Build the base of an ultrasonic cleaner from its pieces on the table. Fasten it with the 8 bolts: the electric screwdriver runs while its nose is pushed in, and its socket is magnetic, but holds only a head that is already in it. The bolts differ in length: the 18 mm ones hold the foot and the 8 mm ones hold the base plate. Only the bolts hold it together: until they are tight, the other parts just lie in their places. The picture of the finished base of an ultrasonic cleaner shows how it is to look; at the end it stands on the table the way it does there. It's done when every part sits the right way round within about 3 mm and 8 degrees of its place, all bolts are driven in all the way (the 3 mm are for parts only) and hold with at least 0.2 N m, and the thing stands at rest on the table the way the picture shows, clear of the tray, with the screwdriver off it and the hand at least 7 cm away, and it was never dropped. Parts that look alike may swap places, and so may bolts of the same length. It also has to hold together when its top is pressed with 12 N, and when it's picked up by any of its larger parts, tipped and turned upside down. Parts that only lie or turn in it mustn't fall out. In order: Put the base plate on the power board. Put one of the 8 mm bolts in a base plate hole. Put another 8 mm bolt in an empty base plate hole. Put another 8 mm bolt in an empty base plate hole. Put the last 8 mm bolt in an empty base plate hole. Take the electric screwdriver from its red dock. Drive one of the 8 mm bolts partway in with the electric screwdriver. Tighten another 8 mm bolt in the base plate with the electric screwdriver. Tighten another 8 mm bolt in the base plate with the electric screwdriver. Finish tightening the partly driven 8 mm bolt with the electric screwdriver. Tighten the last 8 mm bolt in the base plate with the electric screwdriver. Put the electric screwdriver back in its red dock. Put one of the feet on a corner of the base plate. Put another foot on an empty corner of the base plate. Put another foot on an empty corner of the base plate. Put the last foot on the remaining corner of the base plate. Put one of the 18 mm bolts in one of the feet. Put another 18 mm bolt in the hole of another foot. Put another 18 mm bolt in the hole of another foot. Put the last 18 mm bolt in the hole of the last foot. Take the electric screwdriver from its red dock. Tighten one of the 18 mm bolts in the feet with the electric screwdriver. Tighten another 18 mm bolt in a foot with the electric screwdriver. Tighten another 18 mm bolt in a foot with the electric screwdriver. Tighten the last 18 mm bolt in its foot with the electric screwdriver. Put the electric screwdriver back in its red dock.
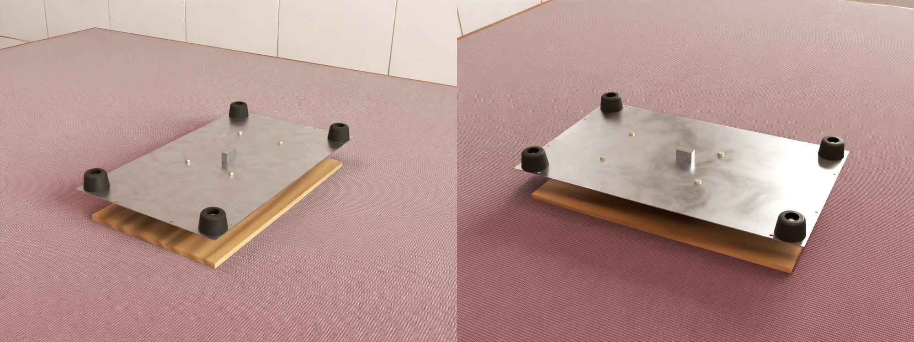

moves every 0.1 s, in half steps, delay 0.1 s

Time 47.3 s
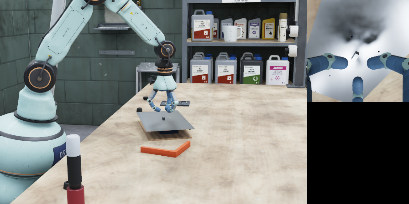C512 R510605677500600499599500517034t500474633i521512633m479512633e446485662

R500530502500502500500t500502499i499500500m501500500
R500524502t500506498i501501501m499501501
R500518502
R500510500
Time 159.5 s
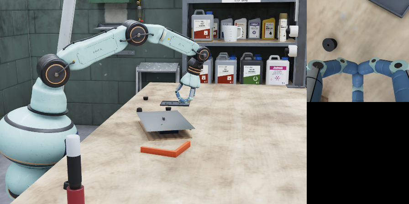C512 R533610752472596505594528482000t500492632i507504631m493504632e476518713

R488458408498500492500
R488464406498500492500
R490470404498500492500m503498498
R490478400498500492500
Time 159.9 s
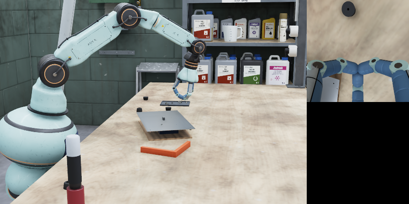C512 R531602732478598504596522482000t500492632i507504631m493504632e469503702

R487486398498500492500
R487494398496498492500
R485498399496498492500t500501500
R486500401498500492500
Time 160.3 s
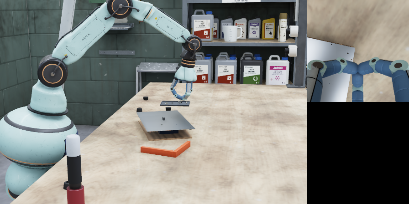C512 R528599710485599502597515483000t500492632i507504631m493504632e462495692

R486500403498500492500m503499498
R486500403498500492500
R488500400498500492500
R488500400496500492500
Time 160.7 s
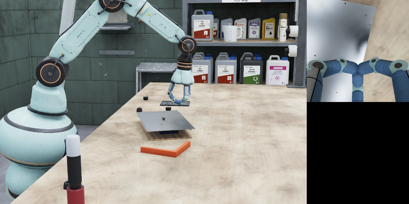C512 R525599688491600502598509482000t500492633i507504631m493504632e457490683

R488502402496500492500
R486506403498500492500
R488510412498500492500
R493514430498500492500
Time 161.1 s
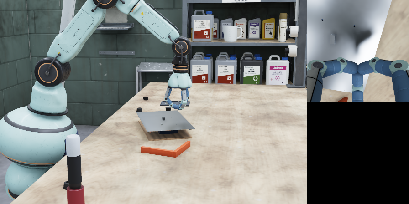C512 R522600667497600500598503482000t500492633i507504631m493504632e454488676

R494514454
R495510476
R498506490
Rm504499498
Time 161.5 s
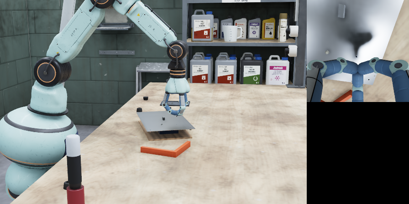C512 R521603658499600500598501482000t500492633i507504631m493504632e454488674

hold
hold
hold
Rt500502499i496498498m503498498
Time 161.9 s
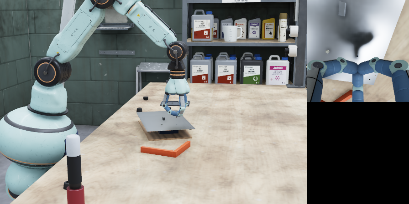C512 R521603658499600499598501482000t500492633i507504632m493504632e454488674

hold
hold
hold
hold
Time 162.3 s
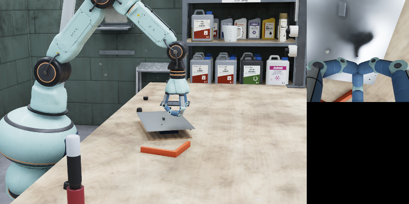C512 R521603658499600499598501482000t500492633i507504632m493504632e454488674

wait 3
R500504500
R502510500
R502520500
R502526500m503499498
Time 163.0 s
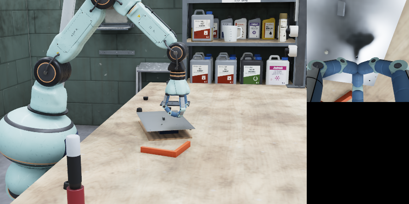C512 R521605658499600499598501482000t500492633i507504632m493504632e455489674

R502524500
R502518500500500498500
R500510500
R500506500
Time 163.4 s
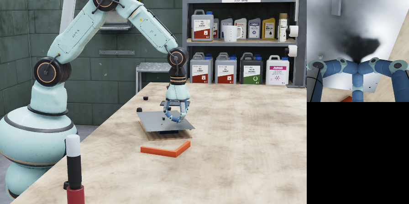C512 R522609658500600499598500482000t500492633i507504632m493504632e457491673

R500504500
hold
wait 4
R498502500i496498497
R498504502
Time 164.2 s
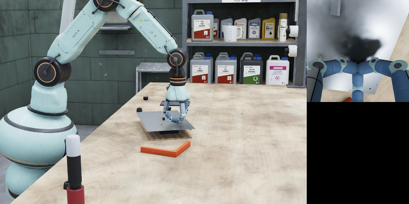C512 R522610658500600499598500482000t500492633i507504632m493504632e457491673

hold
hold
hold
hold
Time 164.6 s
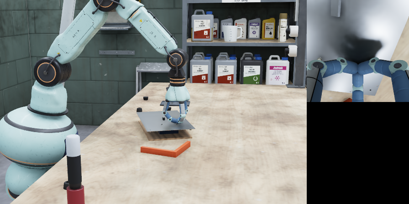C512 R522610658500600499598500482000t500492633i507504632m493504632e457491673

hold
hold
hold
R500502500
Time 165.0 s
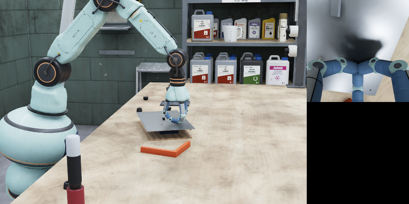C512 R522610658500600499598500482000t500492633i507504632m493504632e457491673

R500502498
hold
hold
hold
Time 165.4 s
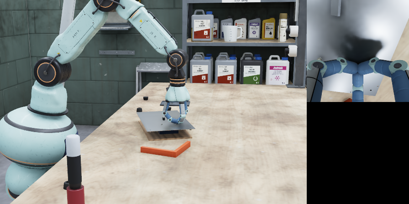C512 R522610658500600499598500482000t500492633i507504632m493504632e457491673

hold
hold
hold
R500502500
hold
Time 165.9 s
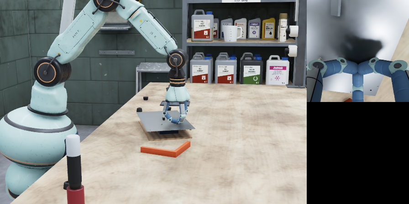C512 R522610658500600499598500482000t500492633i507504632m493504632e457491673

R502502502
R502504502
R500504500t500503498i497498499m503498498
hold
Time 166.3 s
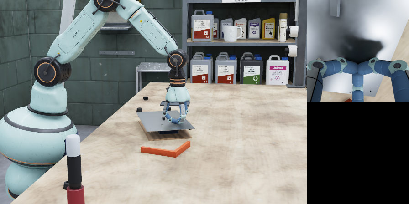C512 R522611658500600499598500482000t500492633i506503631m493504632e458491673

hold
Ri498499498
hold
hold
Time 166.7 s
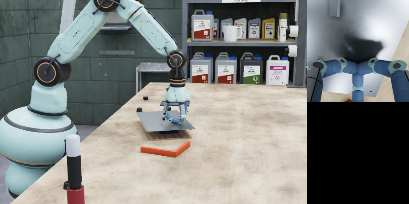C512 R522611658500600499598500482000t500492633i506503632m493504632e457491673

Rt500502499i499499499m502499499
Rt500501500i499500500m501500500
Rt500498500i501501500m498501500
Rt500496500i503502500m496502500
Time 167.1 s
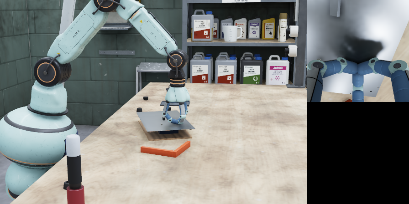C512 R522611658500600499598500482000t500492633i506504632m493504632e457491673

Rt500495500i504502500
Rt500496500
Ri503501501
Ri502501501
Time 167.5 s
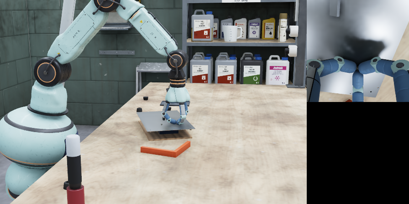C512 R522611658500600499598500482008t500487633i509506632m490506632e458491673

hold
Rm499500501
R500498500
R500496500
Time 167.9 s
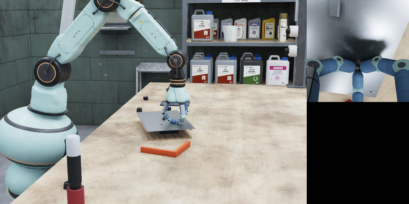C512 R522611658500600499598500482009t500487633i511506632m489506633e457491673

R500490500
R500478500
R500466500
R500458500
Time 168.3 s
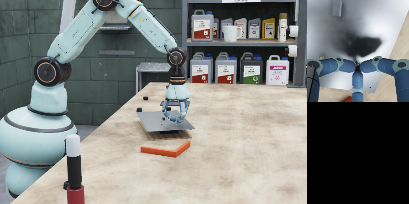C512 R522607658500600499598500482010t500487633i511506632m489506633e455489674

R500458500
R500466500
R500478500
R502490500
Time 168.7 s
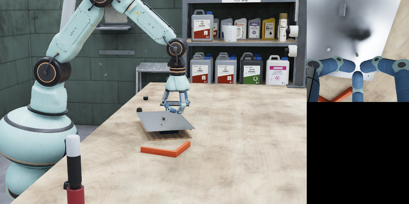C512 R521599658500600499598500482010t500487633i511506632m489506633e452487674

hold
R500500500
hold
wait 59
R500500504t500497500i503502501m497502500
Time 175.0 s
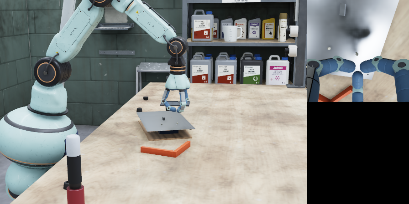C512 R522599658500600499598500482010t500487633i511506632m489506633e452487674

R499500514500498500500
R497500532500494500500i503501500
R496500554500490500500
R493502574500488500500
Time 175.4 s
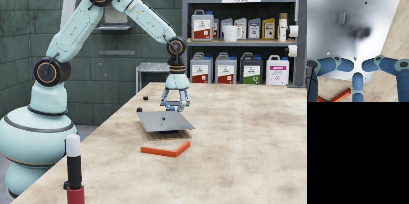C512 R521599667500600499599500488016t500484633i514508633m486508633e451486677

R492502590500486500500
R494500596500486500500
R496500598500486500500
R496500596500484500500
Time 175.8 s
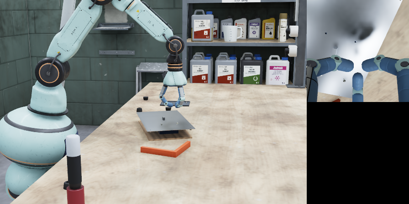C512 R520599686501600498600499497016t500484633i514508632m486508633e450484684

R494500596502484502500
R494500600502484502500
R494502600502486500500
R495502602502486500500
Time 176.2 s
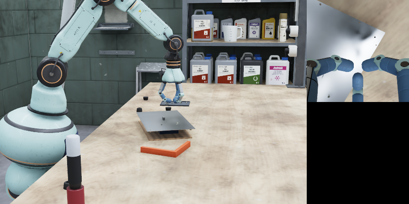C512 R519599707500600499600500509016t500484633i514508632m486508633e451485691

R494504600502484500500
R496508600500484500500
R498510598500484500500
R498512594502484500500
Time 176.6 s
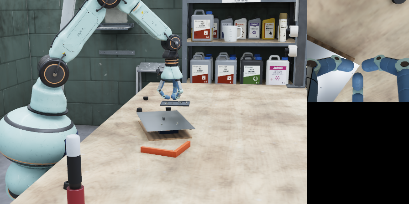C512 R518601729500600498598500520016t500484633i514508632m486508633e453488700

R496514596502484500500
R494516596502486500500
R494520596502486500500
R494520594502484500500
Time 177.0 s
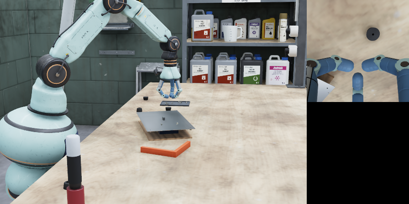C512 R517604750500600498595500532016t500484633i514508632m486508633e457494710

R494518594502484500500
R492518598502486500500
R492516596500486500500
R492516596500484498500
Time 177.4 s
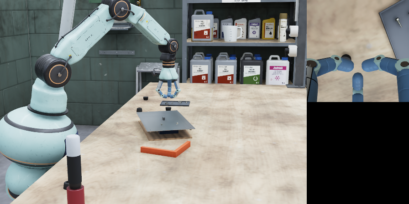C512 R516608771500600498591501542016t500484633i514508632m486508633e459502722

R492518596502484500500
R494518590502486500500
R496516578502488500500
R497512562502490500500
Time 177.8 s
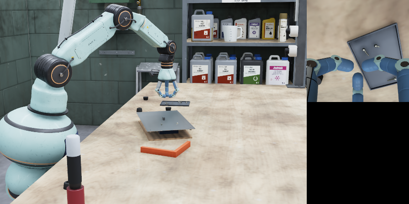C512 R515612791500600499586500552016t500484633i514508632m486508633e460512734

R500508540502494498500
R499506524502496498500
R500502510
hold
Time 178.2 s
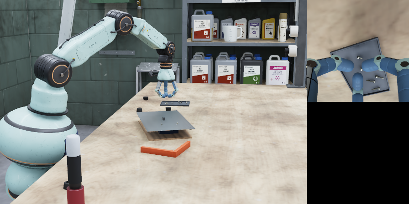C512 R515613797501600499584500554016t500484633i514508632m486508633e461516738

R500500500
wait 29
R500502500500498500500
R500510500500494500500
R498518500500490500500
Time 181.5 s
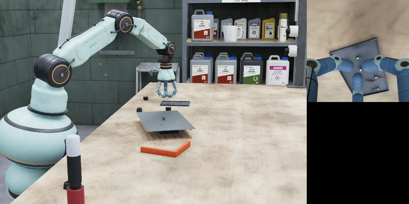C512 R515613797501600500583499555016t500484633i514508632m486508633e461516738

R496526500500484500500
R496530502498484500500
R498528502500490500500
R498522500500494500500
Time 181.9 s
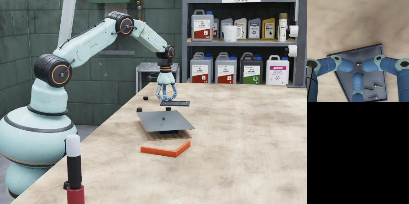C512 R514619798501600499577500564016t500484633i514508632m486508633e461519739

R500512498
R500506500
hold
Ri500501500
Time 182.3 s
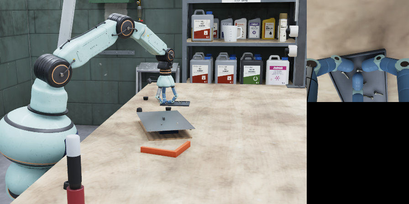C512 R514621797501600499576500565016t500484632i514508632m486508633e462519739

hold
Ri500501501
hold
Rt500505500i496498500m504498500
hold
Ri496498500m504498500
Rt500504500i496498500m504498500
Rt500504500m504498500
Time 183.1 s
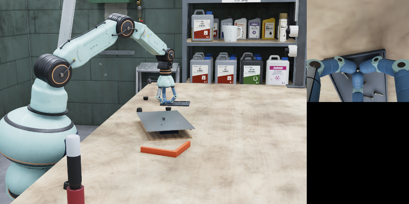C512 R514621798501600499576500565006t500489632i509506632m490506632e462519739

Rt500504501i496498501
Rt500502500i501500500m499500500
Rt500501499i498499498m502499498
Rt500502497i496497496m505497496
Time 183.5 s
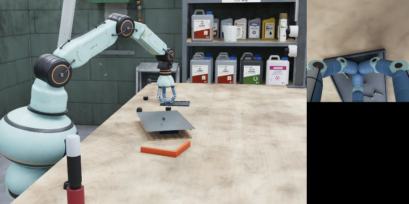C512 R514621797501600499576500565002t500492632i508505632m491505632e462519739

R502500498m506497496
R502496498t500503498i495497497
R500492500
R500486500
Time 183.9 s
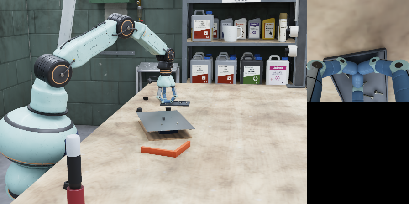C512 R514621797501600499576500565000t500492632i507504631m493504632e462519739

R502480500i496499498
R502476500
R500480502
R500486502t500502499
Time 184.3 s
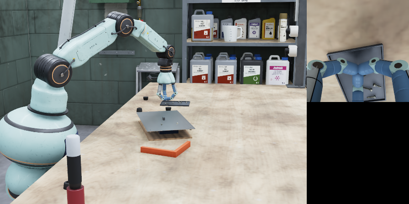C512 R514616797501600499576500565000t500493631i506504631m493504632e461517738

R500492500
Rm504497497
hold
hold
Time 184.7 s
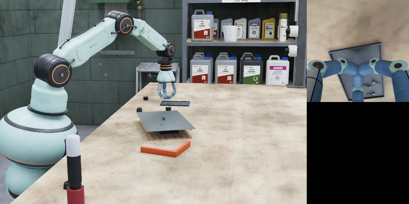C512 R514615797501600499576500565000t500493631i506504631m493503632e461517738

Ri498499499m504498497
Rt500501499
hold
hold
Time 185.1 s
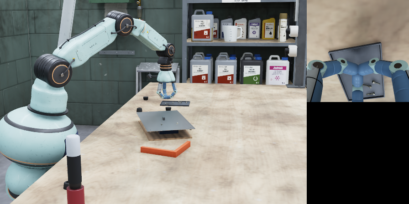C512 R514615797501600499576500565000t500493631i506504631m493503632e461517738

Ri499499500
Rm504499497
hold
hold
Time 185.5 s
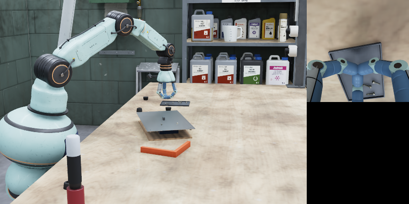C512 R514615797501600499576500565000t500493631i506503631m493504632e461517738

Rm504498497
R504496494
R511490483500498500500
R522486465500494500500t500501500
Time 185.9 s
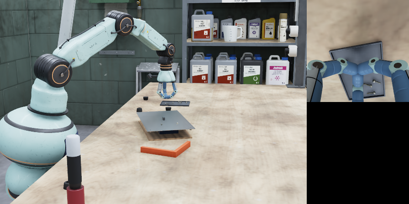C512 R516614795501600499575500566000t500493631i506503631m493504632e461516737

R536486446500492502500
R545492432500490502500t500501499
R553500422500490500500
R555506421500490500500
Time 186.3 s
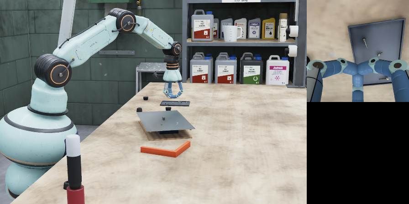C512 R525612782500600499571500571000t500493631i506503631m493504632e465513729

R553510424500488500500i498500500
R545520434498490500500
R536534448498492498500i499501500
R521538469i498501500m504498496
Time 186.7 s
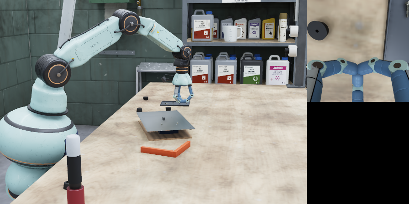C512 R534617767500600499565501576000t500493631i506503631m493504632e470516723

R509530484500498500500t500502499m505497496
R502520494m504498496
R500510500t500501499i499501500
R500504500
